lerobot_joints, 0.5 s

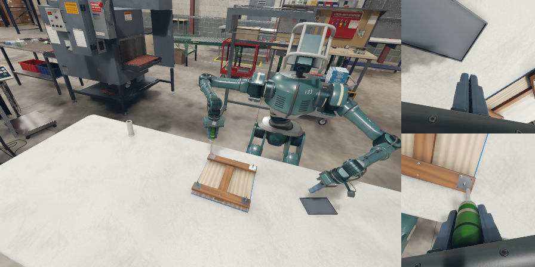R joints 89 87 -92 120 88 -86 3, 349 -391 937, 1 0 -100, 49 -87 0, 31. L joints 58 50 -70 96 90 -67 77, 472 168 848, 3 -47 -88, 63 -68 38, 2. Torso joints 388. Base. Camera 1263 -159 1595, -78 -26 -56, -34 94 4
{"right_j1.pos": 88.7, "right_j2.pos": 87.4, "right_j3.pos": -92.3, "right_j4.pos": 120.2, "right_j5.pos": 87.9, "right_j6.pos": -86.2, "right_j7.pos": 3.3, "right_grip.pos": 28, "left_j1.pos": 57.9, "left_j2.pos": 50.0, "left_j3.pos": -69.8, "left_j4.pos": 95.8, "left_j5.pos": 90.1, "left_j6.pos": -67.1, "left_j7.pos": 77.5, "left_grip.pos": 1, "t1.pos": 387.7, "forward.pos": 0.0, "left.pos": 0.0, "turn_left.pos": 0.0}

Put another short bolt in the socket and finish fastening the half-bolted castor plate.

{"right_j1.pos": 88.3, "right_j2.pos": 87.3, "right_j3.pos": -92.7, "right_j4.pos": 120.1, "right_j5.pos": 87.6, "right_j6.pos": -85.7, "right_j7.pos": 3.3, "right_grip.pos": 0, "left_j1.pos": 47.3, "left_j2.pos": 50.8, "left_j3.pos": -62.1, "left_j4.pos": 99.4, "left_j5.pos": 105.6, "left_j6.pos": -53.1, "left_j7.pos": 93.4, "left_grip.pos": 0, "t1.pos": 387.5, "forward.pos": 0.0, "left.pos": -0.1, "turn_left.pos": 0.0}
